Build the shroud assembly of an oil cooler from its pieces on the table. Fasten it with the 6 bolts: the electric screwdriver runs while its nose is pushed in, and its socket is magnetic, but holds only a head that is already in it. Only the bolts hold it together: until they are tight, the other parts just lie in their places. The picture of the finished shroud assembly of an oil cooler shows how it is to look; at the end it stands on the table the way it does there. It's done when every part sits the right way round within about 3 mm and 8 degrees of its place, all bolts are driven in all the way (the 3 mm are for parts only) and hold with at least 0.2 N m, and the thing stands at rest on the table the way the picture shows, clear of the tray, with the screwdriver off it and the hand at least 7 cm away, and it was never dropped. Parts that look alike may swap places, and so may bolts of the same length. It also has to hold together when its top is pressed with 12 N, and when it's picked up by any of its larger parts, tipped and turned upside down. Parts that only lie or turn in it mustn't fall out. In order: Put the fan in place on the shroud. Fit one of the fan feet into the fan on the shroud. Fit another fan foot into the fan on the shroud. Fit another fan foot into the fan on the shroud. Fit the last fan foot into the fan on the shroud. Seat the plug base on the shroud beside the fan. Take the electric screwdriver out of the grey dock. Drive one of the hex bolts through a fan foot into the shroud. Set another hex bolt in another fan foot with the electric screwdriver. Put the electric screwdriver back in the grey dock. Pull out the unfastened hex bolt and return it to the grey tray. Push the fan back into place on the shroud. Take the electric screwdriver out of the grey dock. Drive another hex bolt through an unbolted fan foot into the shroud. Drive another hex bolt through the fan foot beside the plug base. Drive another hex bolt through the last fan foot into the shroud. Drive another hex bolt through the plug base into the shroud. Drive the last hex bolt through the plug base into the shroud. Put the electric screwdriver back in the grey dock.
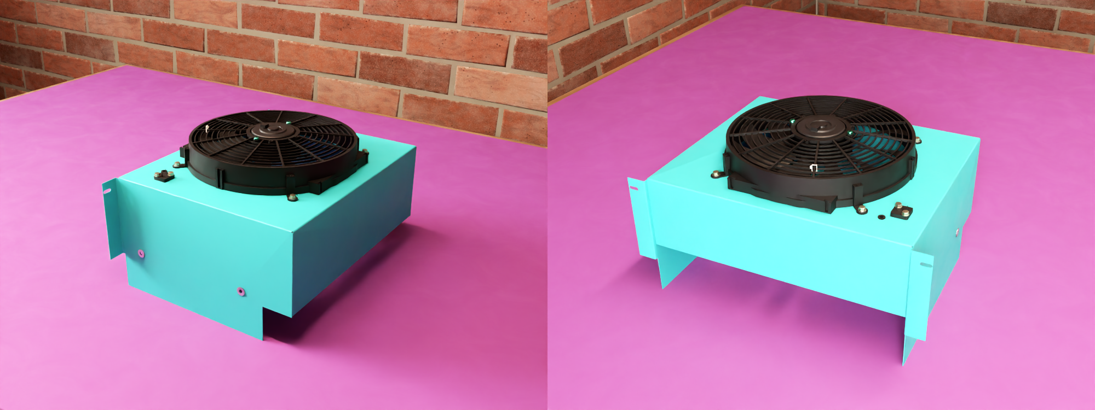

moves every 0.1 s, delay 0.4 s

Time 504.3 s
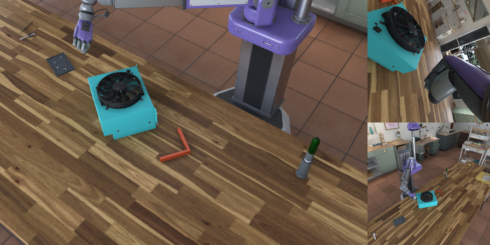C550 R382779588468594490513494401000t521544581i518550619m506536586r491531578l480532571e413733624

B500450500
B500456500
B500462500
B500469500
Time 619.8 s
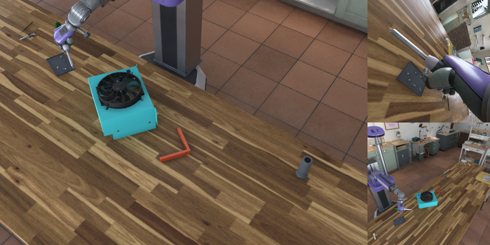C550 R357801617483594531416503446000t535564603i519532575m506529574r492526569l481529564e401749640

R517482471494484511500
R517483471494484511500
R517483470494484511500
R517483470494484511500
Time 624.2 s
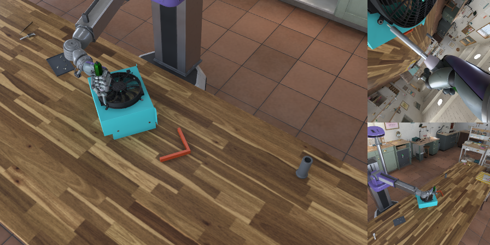C550 R419762502508514401599514510000t535564603i519532575m506529574r492526569l481529564e397746573

hold
hold
hold
hold
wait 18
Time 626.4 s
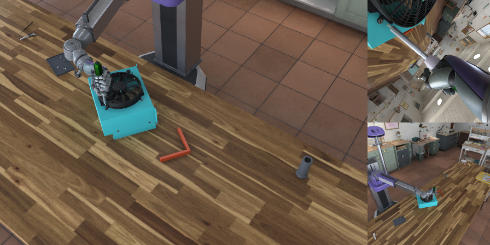C550 R419762503508513401599514510000t535564603i519532575m506529574r492526569l481529564e397746573

hold
hold
Rl502501494
hold
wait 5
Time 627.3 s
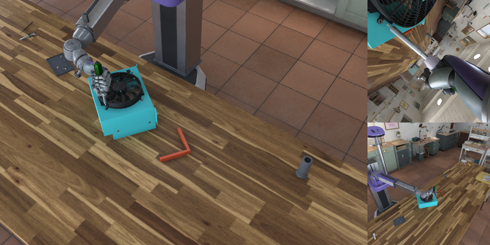C550 R419762503508513401599514510000t535564603i519532575m506529574r492527569l481529564e397746573

hold
Rl502500493
hold
hold
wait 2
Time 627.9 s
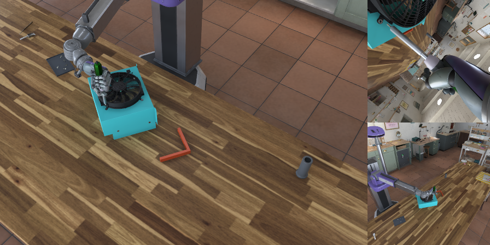C550 R419762503508513401599514510000t535564603i519532575m506529574r492527569l481529564e397746573

hold
Rl502501493
hold
hold
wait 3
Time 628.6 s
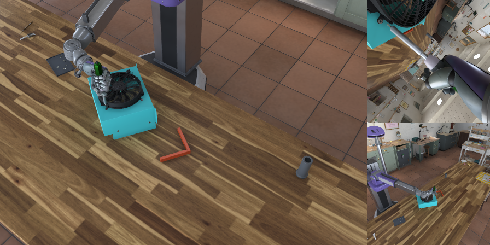C550 R419762503508513401599514510000t535564603i519532575m506529574r492527569l482528564e397746573

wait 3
Rl502502494
hold
hold
Rl502501493
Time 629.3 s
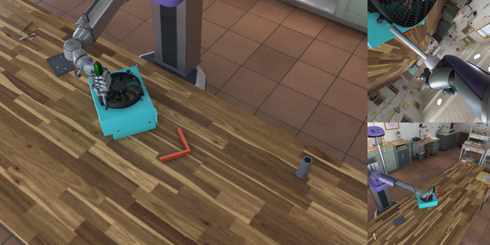C550 R419762503508513401599514510000t535564603i519532575m506529574r492527569l482528564e397746573

hold
R499499502
R499503501498500500500
R499507500497500499500
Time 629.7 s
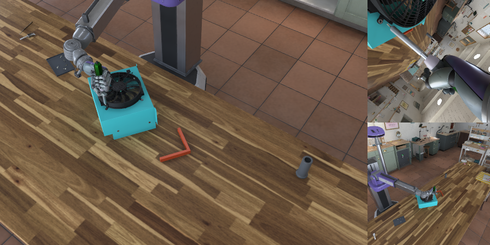C550 R419762503508513401599514510000t535564603i519532575m506529574r492527569l482529565e397746573

R499507500497500499500
R500504501
R500500502
hold
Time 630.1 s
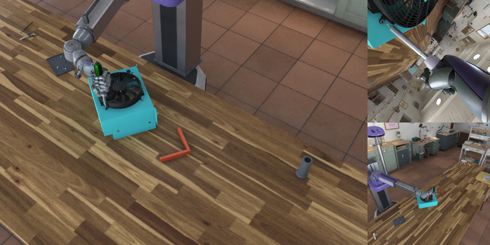C550 R419764502508511401599514510000t535564603i519532575m506529574r492527569l482529565e396749573

hold
hold
hold
hold
hold
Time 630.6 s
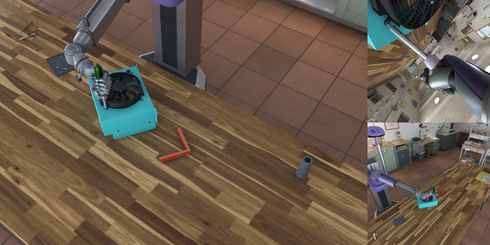C550 R418765502508509401599513509000t535564603i519532575m506529574r492527569l482529565e396751573

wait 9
Rl502500492
hold
hold
Rl502501493
hold
hold
hold
